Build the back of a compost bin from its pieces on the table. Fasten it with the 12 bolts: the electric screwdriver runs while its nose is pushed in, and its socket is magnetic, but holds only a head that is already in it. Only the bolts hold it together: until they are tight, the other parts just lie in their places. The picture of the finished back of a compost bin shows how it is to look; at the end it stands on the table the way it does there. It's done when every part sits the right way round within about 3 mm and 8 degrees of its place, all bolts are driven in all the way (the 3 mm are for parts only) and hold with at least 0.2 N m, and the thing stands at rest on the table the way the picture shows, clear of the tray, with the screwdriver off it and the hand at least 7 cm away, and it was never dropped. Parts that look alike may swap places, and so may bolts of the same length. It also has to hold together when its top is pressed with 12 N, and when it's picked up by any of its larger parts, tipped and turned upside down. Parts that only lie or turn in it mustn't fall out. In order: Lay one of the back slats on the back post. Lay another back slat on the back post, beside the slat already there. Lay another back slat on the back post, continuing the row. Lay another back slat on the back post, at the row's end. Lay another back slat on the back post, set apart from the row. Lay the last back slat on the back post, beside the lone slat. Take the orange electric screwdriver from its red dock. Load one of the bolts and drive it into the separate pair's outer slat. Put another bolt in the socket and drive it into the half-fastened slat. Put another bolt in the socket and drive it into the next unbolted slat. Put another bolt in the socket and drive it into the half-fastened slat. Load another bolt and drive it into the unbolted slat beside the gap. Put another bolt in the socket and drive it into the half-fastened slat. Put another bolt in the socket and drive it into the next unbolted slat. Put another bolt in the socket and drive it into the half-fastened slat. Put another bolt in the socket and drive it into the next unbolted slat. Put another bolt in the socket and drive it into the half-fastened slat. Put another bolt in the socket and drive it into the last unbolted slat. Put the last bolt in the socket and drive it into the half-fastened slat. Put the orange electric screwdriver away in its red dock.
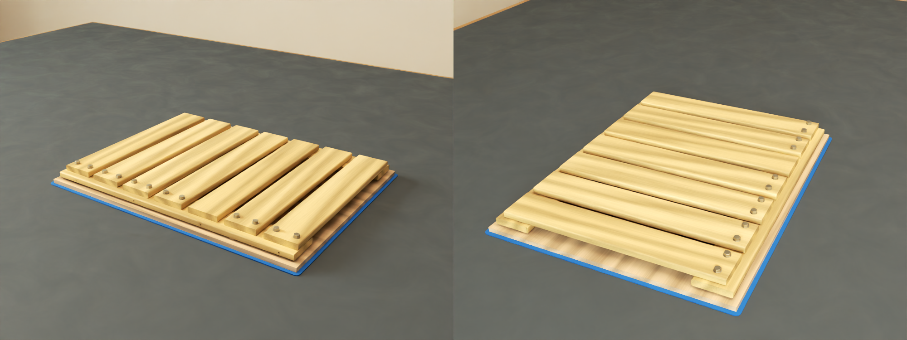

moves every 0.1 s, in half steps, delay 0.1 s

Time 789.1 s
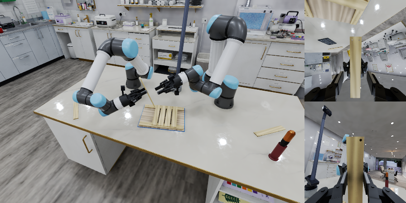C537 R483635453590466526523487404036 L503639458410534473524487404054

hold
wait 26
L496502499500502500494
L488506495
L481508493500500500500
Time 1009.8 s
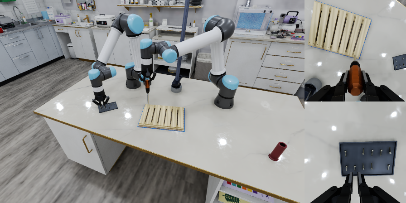C537 R396692483500600499594500535010 L485647493499600499401499486029

hold
hold
hold
hold
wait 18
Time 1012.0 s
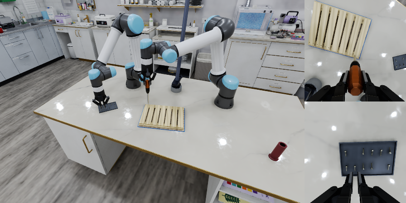C537 R396692483500600499594500535010 L485647493499600499401499486029

hold
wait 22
R500502500
R500506500 L501502502
R500512500 L503504501
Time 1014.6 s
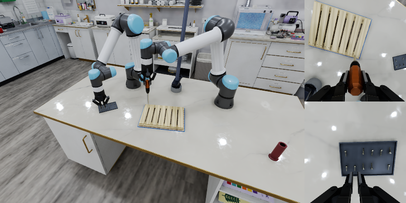C537 R396693483500600499594500535010 L485647493499600499401499486029

R500516500 L502504499
R503516501 L500502500
R501516502 L500502500
R500514500
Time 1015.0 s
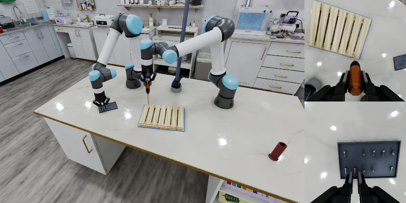C537 R396696483500600499594500535010 L485648493499600499401499486029

R500512500
R500508500
L500500500
R500502500 L500502500
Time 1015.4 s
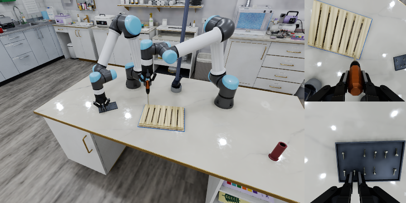C537 R396698483500600499594500535010 L485648493499600499401499486029

L500504500
R497502499 L500504500
L500506500
L500506500
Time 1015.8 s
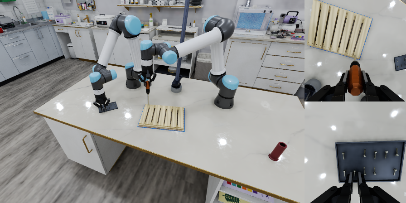C537 R396698483500600500594500535010 L485649493499600499401499486029

L500504500
L499502498
hold
hold
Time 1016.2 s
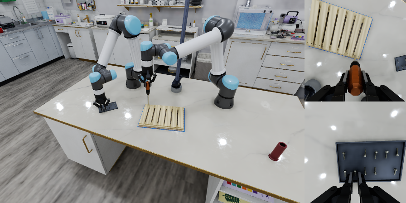C537 R396698483500600500594500535010 L485651493499600500401499486029

hold
L500498500498500501500
hold
hold
hold
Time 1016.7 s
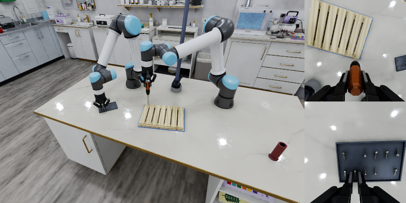C537 R396698483500600500594500535010 L485650493499600500401499486029

hold
hold
hold
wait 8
R500502500500500500495 L500500500
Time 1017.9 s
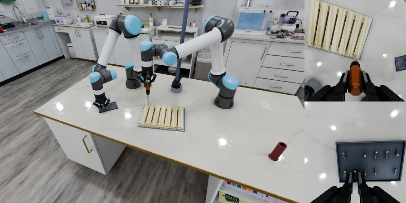C537 R396698483500600500594500535010 L485650493499600500401499486029

R500502500500500500495 L498502501
R500502500500500500495 L498504501
L498508501
L500510500
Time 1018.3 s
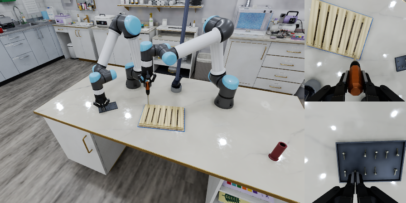C537 R396698483500600500594500535002 L485651493499600499401499486029

R501496502 L500510500499500503500
R501488502
R500474500500502500500
R503466501501506497500 L500506500
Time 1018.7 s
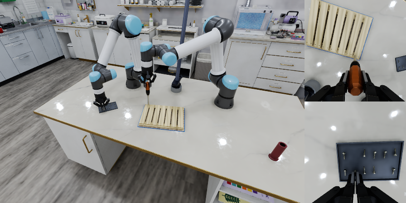C537 R396695483500600500594500535002 L485651493499600499401499486029

R514470504502512493500
R527480506503524489500 L500508500
R544488505507538481500 L499508498
R559492506511550475500 L499508498
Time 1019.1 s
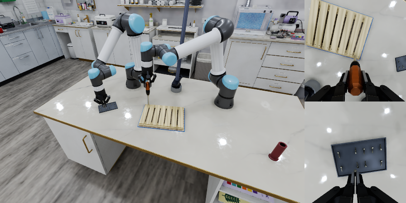C537 R402690484509600501598491517002 L485651493499600499401499486029

R571492511516560470500
R578492513519568467500 L500508500
R581492516525572467500
R581490516531568465500
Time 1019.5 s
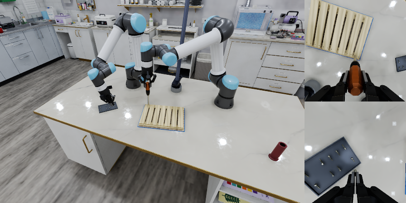C537 R418689487532594505589471466002 L485652493499600500401499486029

R580490514535566466500
R580492514540566466500
R580492514544562467500 L500508500
R578492515547558468500
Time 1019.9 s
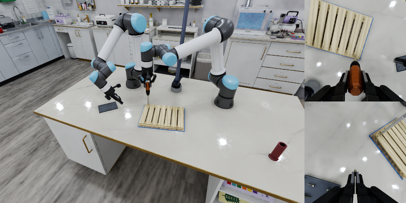C537 R436687490557582508554470421002 L485652493499600499401499486029

R576492514549552470500
R567492512544544473500
R554490510536532480500 L499508498
R540488508527522485500
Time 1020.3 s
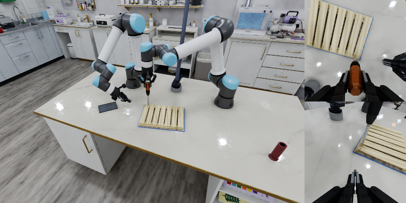C537 R450685493574567511521493402002 L485652493499600499401499486029

R525490505516512491500
R513494502507506496500
R506496500
L500508500
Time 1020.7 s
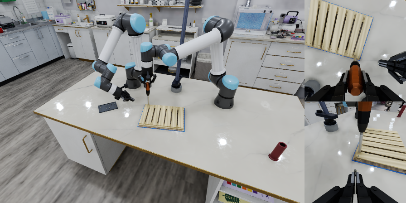C537 R454683494577563511514500401002 L485652493499600500401499486029

R500500500499500498500
hold
hold
hold
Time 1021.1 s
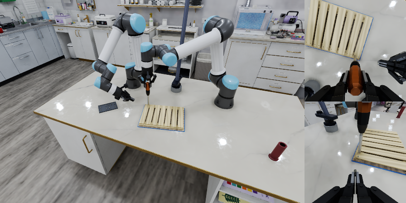C537 R454683494578562511514499401002 L485652493499600500401499486029

hold
L500508500
hold
hold
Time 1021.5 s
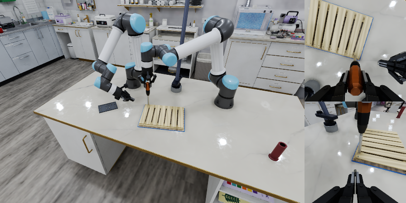C537 R454683494578562511514499401002 L485652493499600499401499486029

hold
hold
hold
hold
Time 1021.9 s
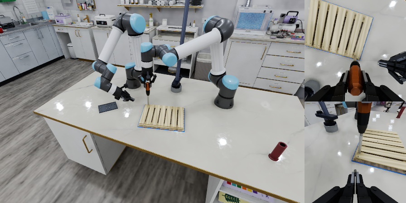C537 R454683494578562511514499401002 L485652493499600499401499486029

hold
hold
hold
L498508501
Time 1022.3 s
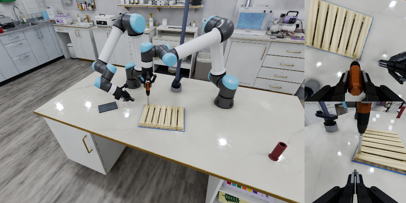C537 R454683494578562511514499401002 L485652493499600499401499486029

hold
hold
L499508498
hold
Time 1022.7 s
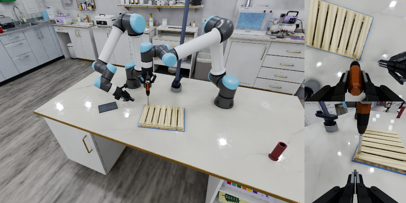C537 R454683494578562511514499401002 L485652493499600499401499486029

hold
hold
hold
L500506500
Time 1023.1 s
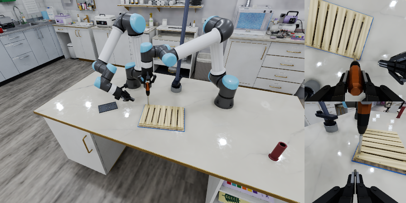C537 R454683494578562511514499401002 L485653493499600500401499486029

hold
hold
hold
hold
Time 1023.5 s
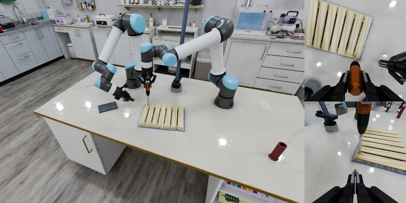C537 R454683494578562511514499401002 L485652493499600499401499485029

hold
hold
hold
hold
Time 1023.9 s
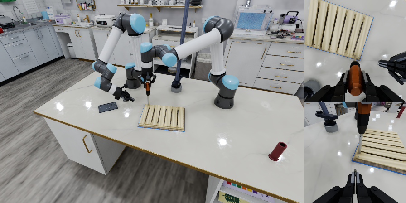C537 R454683494578562511514499401002 L485652493499600499401499486029

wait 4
L500502500
L500498500
L500496500
L499496498
L499492498
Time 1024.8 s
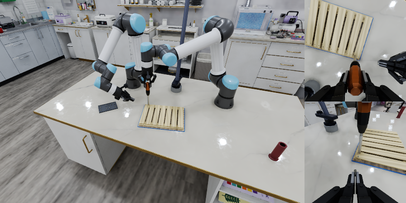C537 R454683494578562511514499401002 L485652493499600499401499486029

L499490498
L500486500
L500484500
L501480502499500503500
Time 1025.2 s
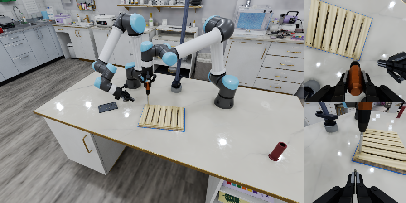C537 R454683494578562511514499401002 L485650493498600499401498486029

L499474504500500506500
L497470509498500520500
L496470514495500531500
L495468518494500542500
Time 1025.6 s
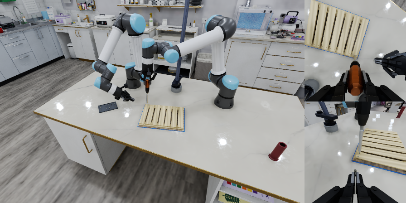C537 R454683494578562511514499401002 L485645494488599497402488486029

L494466521494500548500
L493472519494500546500
L492486515494500535500
L490498509497500522500
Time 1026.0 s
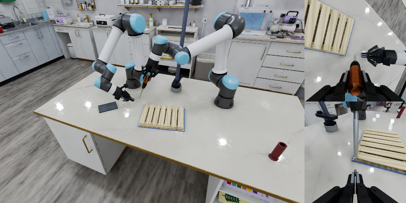C537 R454683494578562511514499401002 L483639498457590493411456487029

L493502504499500511500
L496502501500500506500
hold
hold
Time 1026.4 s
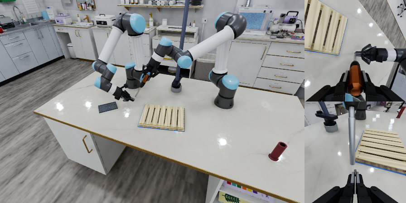C537 R454683494578562511514499401002 L482639499450586492415449488029

hold
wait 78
R501496502501500496500
R501494504503500489500
R504492505503500482500
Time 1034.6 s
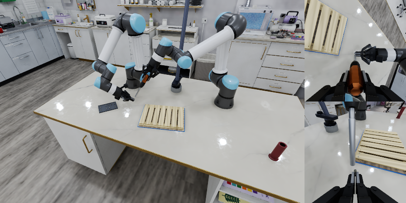C537 R454682494579560511514499401002 L482639499450586492415449488029

R504490507503500478500
R504490505503500482500
R503494503503500489500
hold
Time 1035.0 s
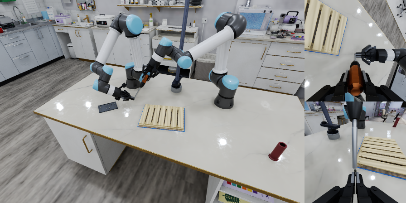C537 R455681495586549512514500401002 L482639499450586492415449488029

R501498502
R503496501
R504494501
R504496501
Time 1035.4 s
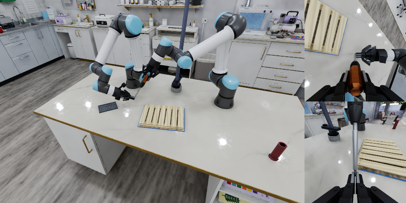C537 R456680496587548512514500401002 L482639499450586492415449488029

R504498501
R504500501
R504500501
R503498501498500507500
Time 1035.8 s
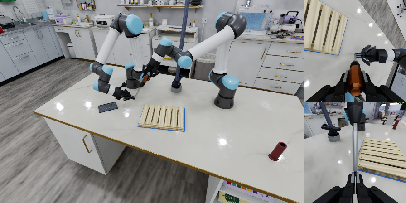C537 R456680496587548512514500401002 L482639499450586492415450488029

R501496502497500516500
R500494500497500522500
R500494500498500521500
R504492501499500515500
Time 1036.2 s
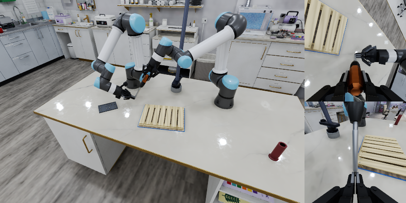C537 R456679496580559511514500401002 L482639499450586493415450488029

R506490500
R506490500
R506490500
hold
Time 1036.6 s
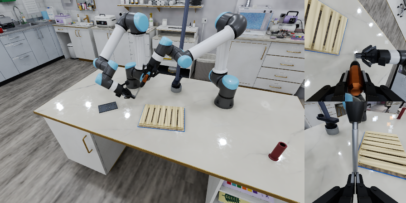C537 R457678496577563511514500401002 L482638499450586492414450488029

hold
R500500500
R498504501
hold
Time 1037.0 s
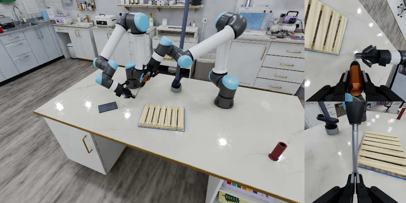C537 R457678496577563511514500401002 L482639499450586492415450488029

R500500500
hold
hold
hold
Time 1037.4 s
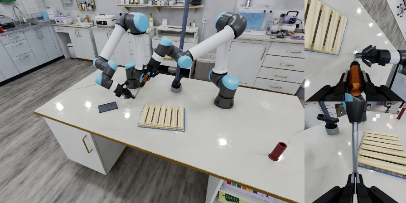C537 R456678496577563511514500401002 L482639499450586492415449488029

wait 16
R500500500
R500504500499500498504
hold
hold
hold
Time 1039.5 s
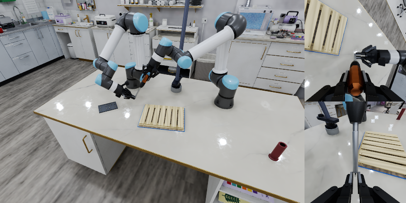C537 R456679496578562511514500401010 L482639499450586492415449488029

R498500501
hold
hold
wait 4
R495496497
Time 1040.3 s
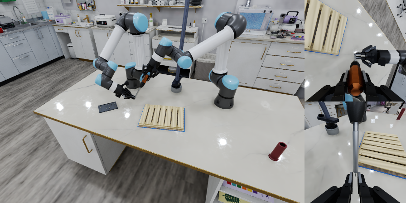C537 R456679496578562511514500401010 L482639499450586492415449488029

R489492497 L502498499
R478484497 L504492501
R472482496497496503500 L506488500500500500500
R470490499487490506500 L510486499501500496500
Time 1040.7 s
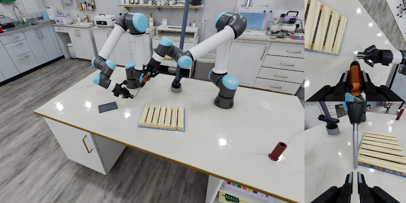C537 R452676495577563511515499401010 L483638499450586492415449488029

R469500501478482511500 L515488495501500489500
R466510505469472516500 L515498489503500478500
R458516507461462521500 L515512482506500465500
R447520506454452525500 L518520477507500456500
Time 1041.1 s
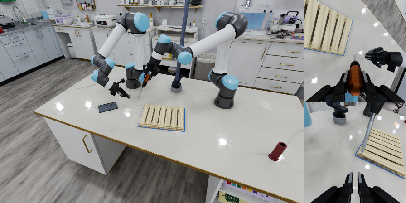C537 R444677496567574510536479409010 L486638497465594495407465487029

R443520506452444528500 L522524476506500454500
R442520508455440531500 L521530479506500458500
R438520509458436532500 L515532482504500467500
R437520507462434533500 L509524489502500480500
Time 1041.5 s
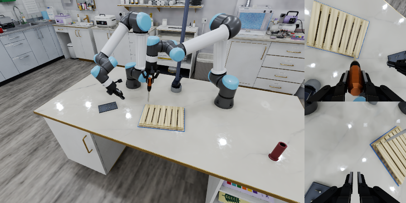C537 R431682498546589507576465444010 L490644493494600499401494486029

R437520505467432534500 L503516495501500491500
R439518507472430536500 L500506500
R439518507476430537500 L500502500
R443516506481434533500 L500498500499500498500
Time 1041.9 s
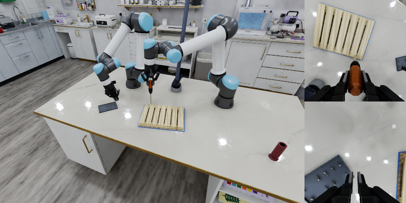C537 R417686499519598503598481498010 L491647492498600499401498486029

R451516505488444529500
R463520503493458523500
R475526502495470518500
R488524502497482511500
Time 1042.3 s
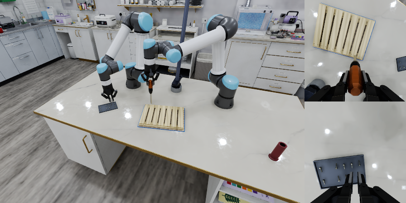C537 R409690500503600500595498531010 L491647492499600499401499486029

R496516499
R500508500501498502500
hold
R500500500
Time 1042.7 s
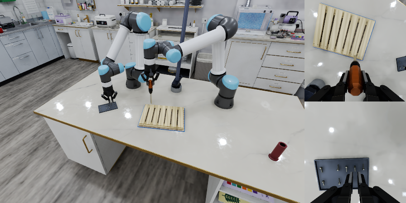C537 R408692500500600500594500535010 L491647492499600499401499486029

hold
hold
hold
hold
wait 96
